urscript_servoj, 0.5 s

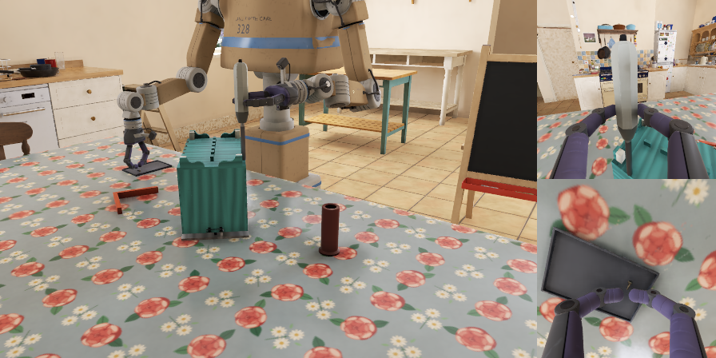R joints 21 1 2 66 -2 -86 -18, 418 -295 14, 0 0 -100, 95 30 0, 6, tips 0 -12 129, 0 11 129. L joints -5 15 11 112 -22 -14 112, 518 316 322, 98 -20 -3, -20 -98 0, 23, tips 0 21 145, 0 -19 146. Torso joints 605. Base. Camera 1268 1015 494, -72 -61 -33, -64 77 -1
servoj([0.3638, 0.0142, 0.0431, 1.1454, -0.0283, -1.5061, -0.3182]) # right
rq_move(243) # right
set_thumb([0.000, -0.012, 0.129]) # right
set_index([0.000, 0.011, 0.129]) # right
servoj([-0.0838, 0.2633, 0.1880, 1.9508, -0.3782, -0.2464, 1.9475]) # left
rq_move(208) # left
set_thumb([0.000, 0.021, 0.145]) # left
set_index([0.000, -0.019, 0.146]) # left
set_torso([0.605])
set_base([0.000, 0.000, 0.0000])

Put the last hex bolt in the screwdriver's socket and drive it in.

servoj([0.3746, 0.0033, 0.0176, 1.1181, 0.0312, -1.4879, -0.2440]) # right
rq_move(239) # right
set_thumb([0.000, -0.013, 0.130]) # right
set_index([0.000, 0.012, 0.131]) # right
servoj([-0.0870, 0.2631, 0.1860, 1.9436, -0.3804, -0.2488, 1.9458]) # left
rq_move(238) # left
set_thumb([0.000, -0.005, 0.134]) # left
set_index([0.000, 0.020, 0.124]) # left
